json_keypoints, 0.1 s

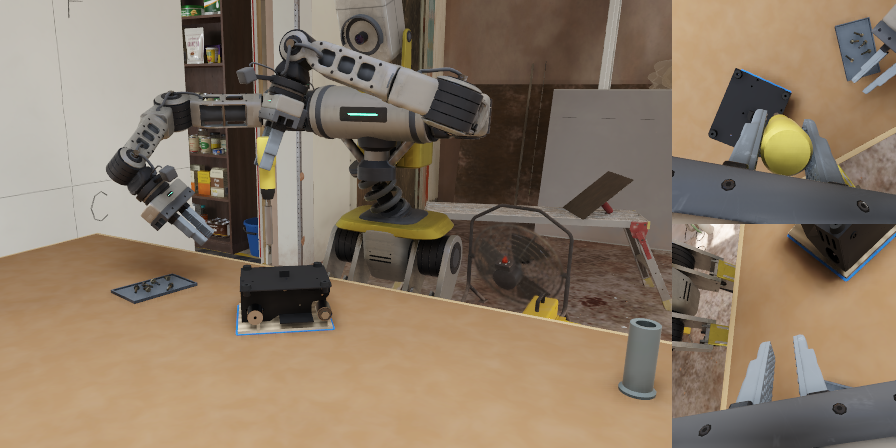R 403 -220 115, -37 62 -69, 93 20 -32, 20. L 434 -36 285, 26 -23 -94, -65 -76 0, 34. Base. Camera 1280 602 418, -84 -48 -23, -50 87 0
{"right": {"points": [447.3, -294.3, 198.4, 384.3, -223.8, 121.8, 421.8, -215.9, 108.9]}, "left": {"points": [402.5, -8.5, 397.2, 416.2, -56.5, 284.8, 451.5, -15.1, 284.5]}, "base": [0.0, 0.0, 0.000]}

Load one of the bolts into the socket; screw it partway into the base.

{"right": {"points": [445.4, -295.8, 209.2, 387.5, -246.7, 114.1, 425.5, -245.4, 100.2]}, "left": {"points": [425.0, 32.4, 394.1, 442.3, -11.9, 281.8, 470.9, 21.7, 281.6]}, "base": [-0.1, 0.0, 0.000]}
